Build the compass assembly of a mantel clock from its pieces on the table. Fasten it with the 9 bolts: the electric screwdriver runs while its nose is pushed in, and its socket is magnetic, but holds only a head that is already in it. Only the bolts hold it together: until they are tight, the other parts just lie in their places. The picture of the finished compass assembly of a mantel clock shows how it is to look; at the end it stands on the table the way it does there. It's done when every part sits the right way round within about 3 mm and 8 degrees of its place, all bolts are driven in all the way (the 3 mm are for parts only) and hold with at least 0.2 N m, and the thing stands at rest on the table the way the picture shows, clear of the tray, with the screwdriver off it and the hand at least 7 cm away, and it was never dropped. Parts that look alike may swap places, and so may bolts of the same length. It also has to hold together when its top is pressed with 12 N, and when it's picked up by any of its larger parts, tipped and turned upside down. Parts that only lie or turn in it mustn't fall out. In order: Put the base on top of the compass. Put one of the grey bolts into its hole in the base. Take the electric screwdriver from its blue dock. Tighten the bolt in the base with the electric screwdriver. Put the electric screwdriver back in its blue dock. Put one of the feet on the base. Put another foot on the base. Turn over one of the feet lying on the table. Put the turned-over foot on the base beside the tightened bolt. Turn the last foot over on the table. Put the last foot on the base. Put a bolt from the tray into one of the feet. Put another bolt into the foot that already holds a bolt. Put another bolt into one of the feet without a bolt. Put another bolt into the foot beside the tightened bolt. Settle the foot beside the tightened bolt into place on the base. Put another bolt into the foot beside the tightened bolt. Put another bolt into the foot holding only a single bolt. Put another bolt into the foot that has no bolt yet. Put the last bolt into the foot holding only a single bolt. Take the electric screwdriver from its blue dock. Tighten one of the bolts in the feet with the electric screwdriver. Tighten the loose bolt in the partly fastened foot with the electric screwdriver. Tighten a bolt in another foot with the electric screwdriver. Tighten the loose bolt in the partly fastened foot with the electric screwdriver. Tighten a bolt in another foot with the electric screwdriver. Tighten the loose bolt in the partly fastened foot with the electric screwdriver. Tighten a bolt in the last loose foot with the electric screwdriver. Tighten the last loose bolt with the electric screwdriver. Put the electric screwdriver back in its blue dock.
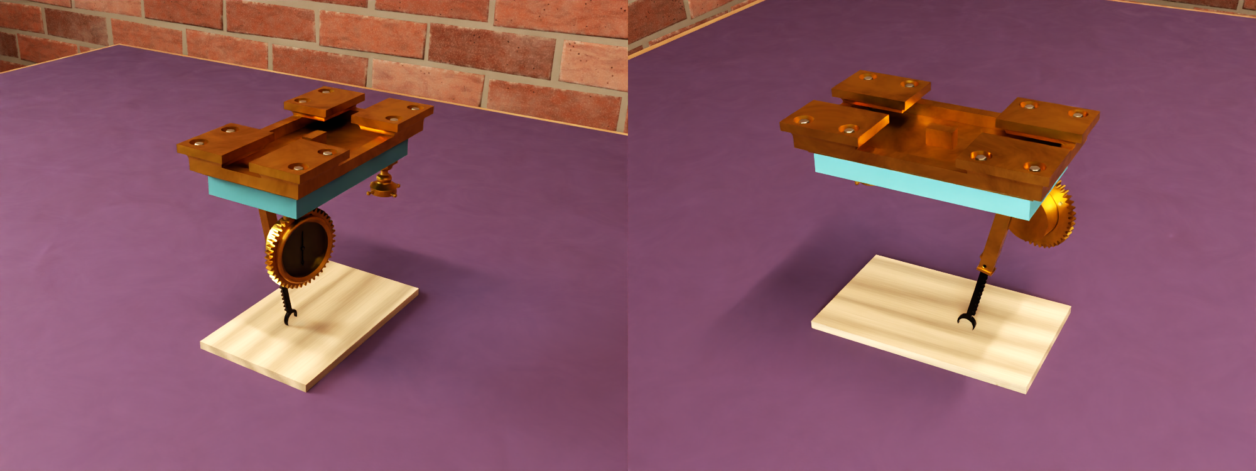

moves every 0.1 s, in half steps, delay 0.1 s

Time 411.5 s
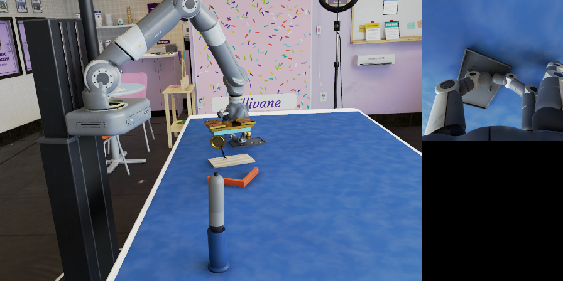C517 R520624657499600502441498581000t500487658i530615666m500510660r470618662e476480611

Rr500495504
Rr500494504
Ri500504497
hold
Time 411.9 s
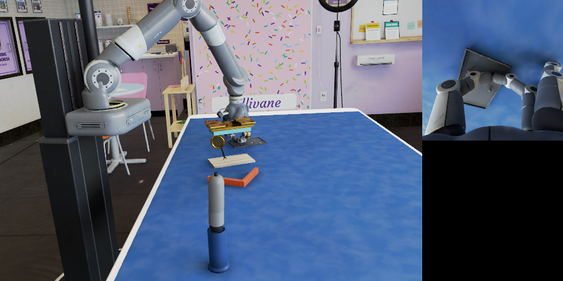C517 R520624657499600502441498581000t500487659i530613667m500510661r470612667e476480611

Rr500498501
R500498500t500503498i500502498m500495498
R500492500i500501499m500495497r500498502
R499484502i500500499r500497502
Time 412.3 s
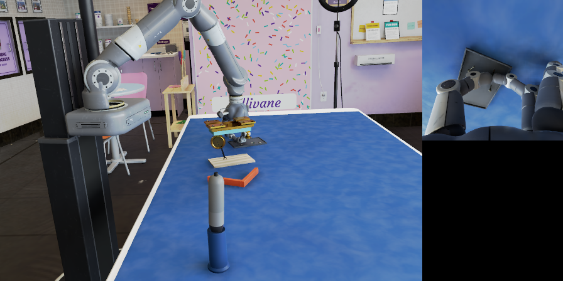C517 R520624657499600502441498581000t500487659i530613667m500510661r470610668e476479611

R496480500504518497500i500501499r500496502
R494482499507540494500r500496502
R490490498508556493500
R487496500510566489500r500499501
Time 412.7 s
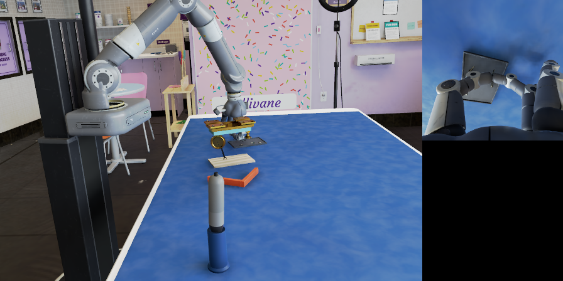C517 R519620657504600506465496594000t500487659i530610669m500510661r470606670e471474611

R487498500509572486500
R487496500507572486500
R487498500504568486500
R487500500500564487500
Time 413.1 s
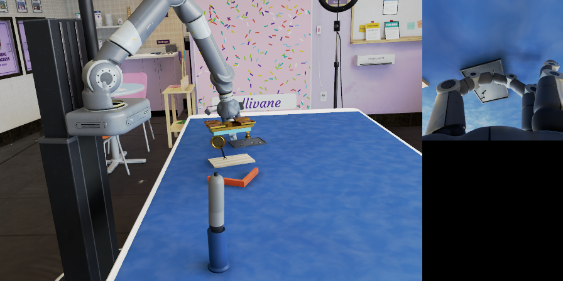C517 R516620657518598505518491598000t500487659i530610669m500510661r470606671e460469622

R488498503498560486500
R489498506498558486500e437506579
R489500504495558487500
R490500502493560488500
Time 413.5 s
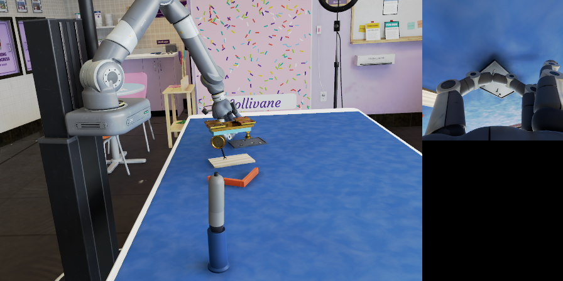C517 R514620657527596494559489580000t500487659i530610669m500510661r470606671e447470639

R489498504493564488500e439530578
R490498502490568489500
R494498504487570490500
R490500507485570491500
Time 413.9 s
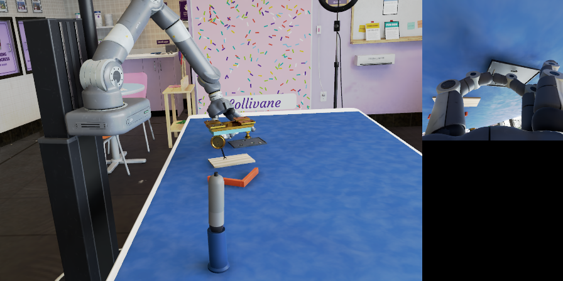C517 R512619657526593474590486541000t500487659i530610669m500510661r470606671e435478655

R489500506484572492500
R491502505483572494500
R492502503484570497500i500504497
R492502503483570499500
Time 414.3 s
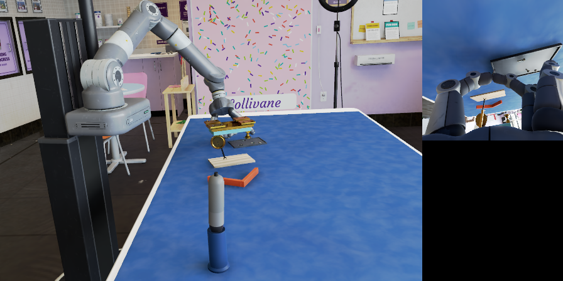C517 R509619658510588453598483489000t500487659i530610669m500510661r470606671e434492665

R495502502484572501500m500495498
R496502500484572506500
R494502499485570508500
R495502497487570509500
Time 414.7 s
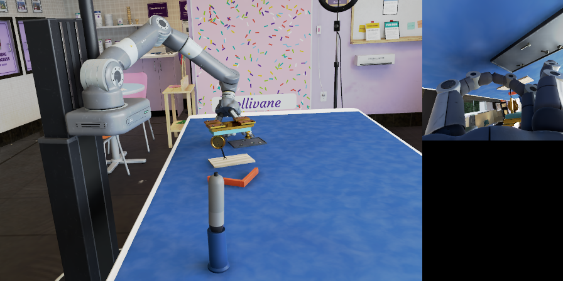C517 R507619659479581445579480441000t500488658i530610669m500508660r470606671e445507667

R495502497489572510500t500504498
R495504496492568512500
R496508494494560513500
R498512495498540510500t500503498
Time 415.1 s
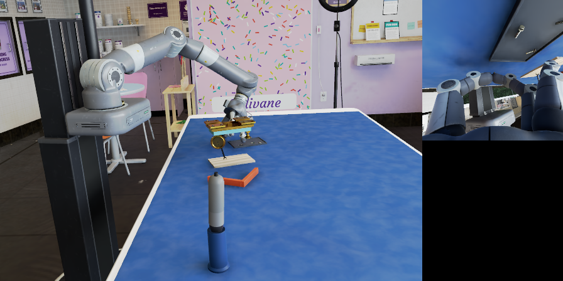C517 R506619659449575458542479412000t500488658i530610669m500508660r470606671e460517662

R497518496499518506500
R496514498
hold
hold
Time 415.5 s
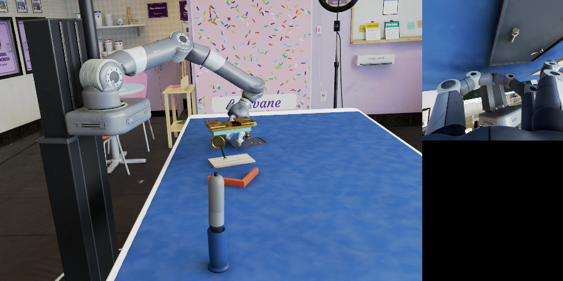C517 R505622659444573462535479409000t500488658i530610669m500508660r470606671e463521660

R501500498
hold
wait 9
Rm500497499
hold
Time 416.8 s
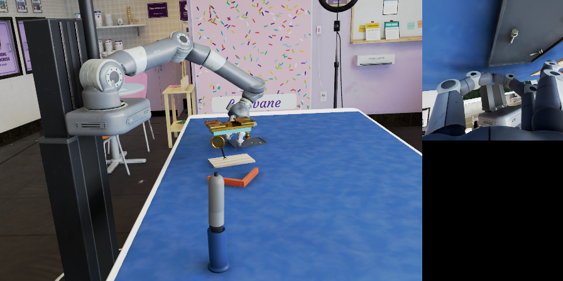C517 R505622658444573462536480409000t500488658i530610669m500508660r470606671e463521660

hold
R500496500t500504497
R500488500
R500478500502502496500
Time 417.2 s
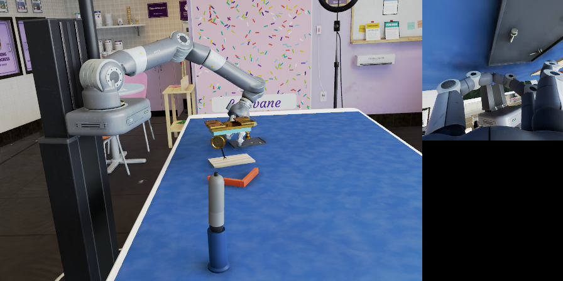C517 R505620658444573462535480409000t500488658i530610669m500509661r470606671e463520660

R498468499504504491500e476460509
R496462498511504481500
R496468498517506468500
R495474496523508460500
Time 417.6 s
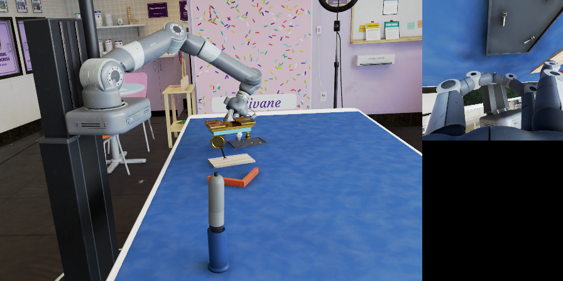C517 R505614658454583470529483406000t500488658i530610669m500509661r470606671e454506662

R494474495527508453500
R494474495527508451500e396408500
R493476497526506455500
R495482497522502462500e425438487
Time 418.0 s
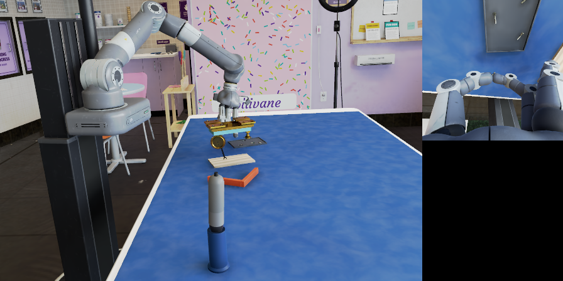C517 R504609658488599494519496402000t500488658i530610669m500509661r470606671e434486661

R499486497517500473500
R499492497510500483500
R500496500504500491500
hold
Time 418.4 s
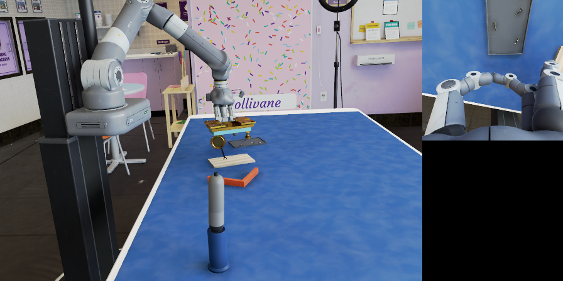C517 R504608658499600501519501402000t500488658i530610669m500509661r470606671e427478658

hold
hold
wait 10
R500498500m500496498
R500490500
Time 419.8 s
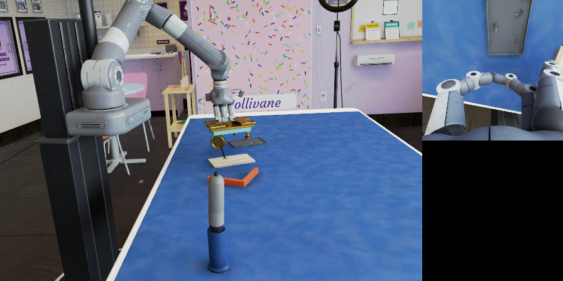C517 R505608658499600500519501402000t500488658i530610669m500509661r470606671e427479658

R502478501
R500456500
R498440499
R494430499
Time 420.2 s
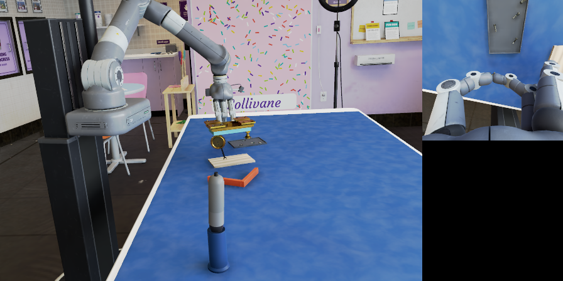C517 R504599658499600501519501402000t500488658i530610669m500509660r470606671e423474655

R494428499
R498426499
R503428493500496500500e481472474
R513444468503480499500
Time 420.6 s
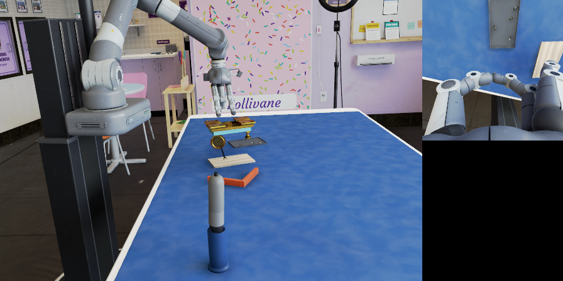C517 R504582657500600501520501402000t500488658i530610669m500509660r470606671e418466649

R520460443504462500500
R526474415509448500500
R529482401511438501500
R528484398513434501500
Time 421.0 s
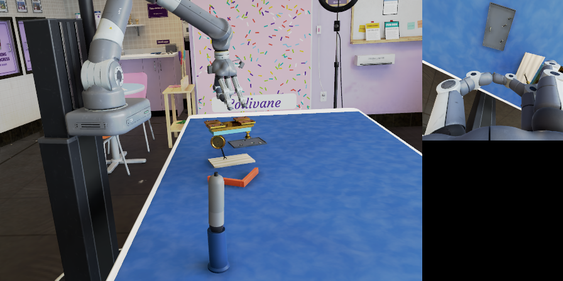C517 R509576640499600507555506417000t500488658i530610669m500509660r470606671e425456632

R527482400512436503500
R527484400510438502500e551492442
R531486402509438504500
R531488402510436507500
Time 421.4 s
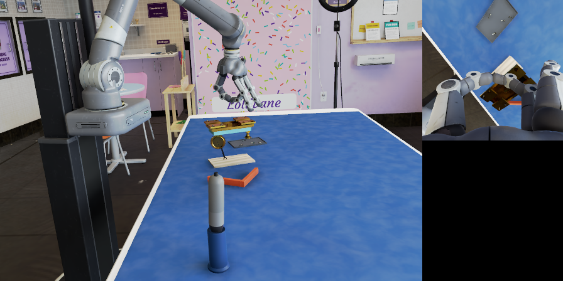C517 R515572618492599513587514453000t500488658i530610669m500509660r470606671e437453618

R533486401509434509500
R531490406507438508500
R528494416506444507500t500503498
R522506440504458506500
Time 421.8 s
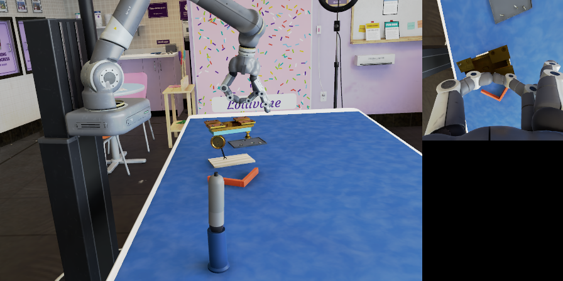C517 R523570596479597512598521503000t500488658i530610669m500508660r470606671e451457610

R512522461502472505500e537522495
R504536482501486503500
R503542495
R501540498498500499500
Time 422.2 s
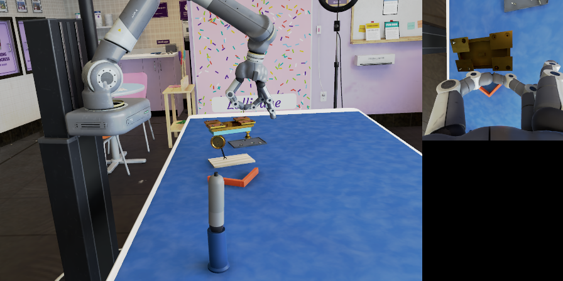C517 R524577592476596511596523513000t500488658i530610669m500508660r470606671e458462609

R497530501
R497516501
hold
R501500498501500498500
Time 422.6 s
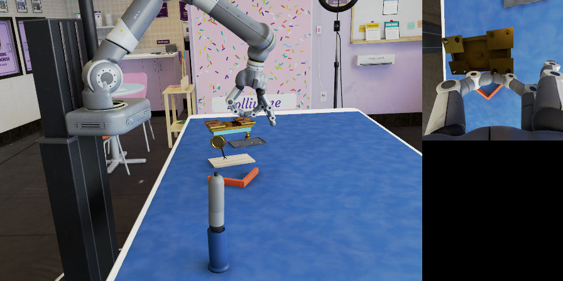C517 R524581592476596510597523512000t500488658i530610669m500508660r470606671e460463610

hold
hold
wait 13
R498502499
R498508499
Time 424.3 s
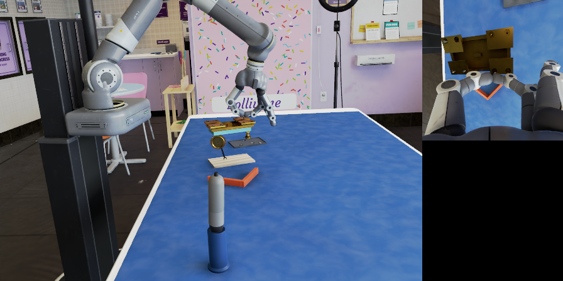C517 R524581592476597511597522512000t500488658i530610669m500508660r470606671e459463610

R496510500
R495512502
R496508503
hold
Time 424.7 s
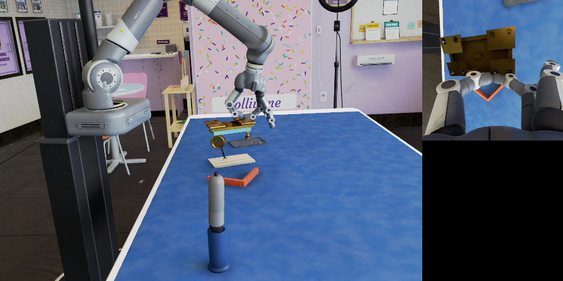C517 R523584593476597511597522512000t500488658i530610669m500508660r470606671e460464610

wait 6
R501502498
R501502498497500501500
R501502498496500500500
hold
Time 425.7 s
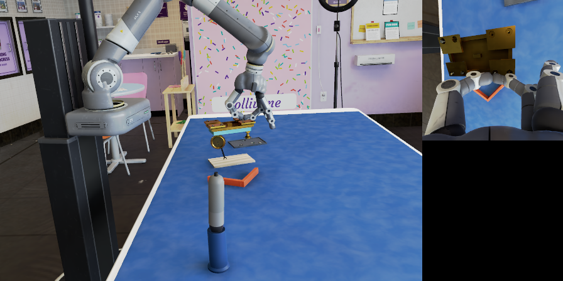C517 R523584592476597510597523512000t500488658i530610669m500508660r470606671e460464611

R500500500
hold
hold
hold
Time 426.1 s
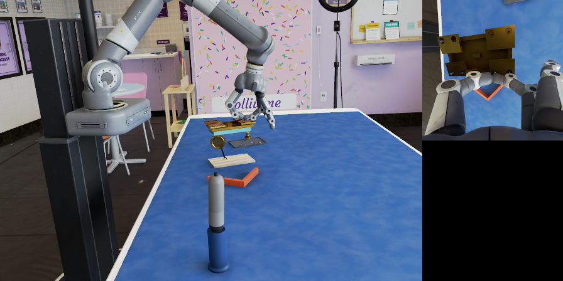C517 R523584592476597509597523512000t500488658i530610669m500508660r470606671e460464611

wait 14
R500504500e499506506
R500508500
R500510500m500497499
hold
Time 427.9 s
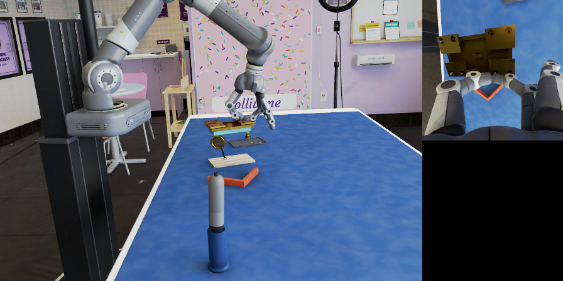C517 R523585592476597509597522512000t500487658i530610669m500508660r470606671e460465612

hold
hold
hold
hold
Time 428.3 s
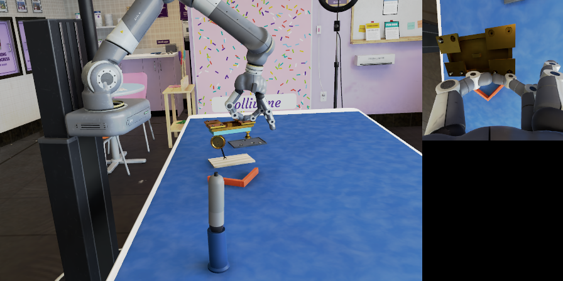C517 R523585592476597509597522512000t500487658i530610669m500508659r470606671e460465611

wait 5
Rm500498500
hold
hold
Rt500504498
hold
hold
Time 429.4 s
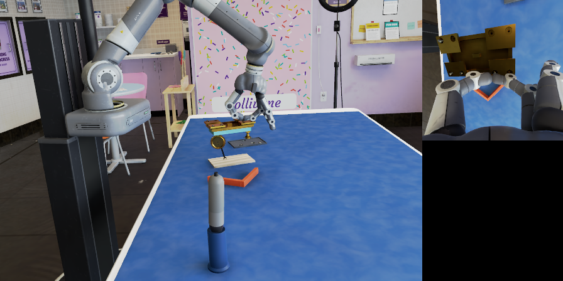C517 R523585592476597509597522512000t500487658i530610669m500508660r470606671e460465611

hold
R499506502
hold
Rt500502500m500496498
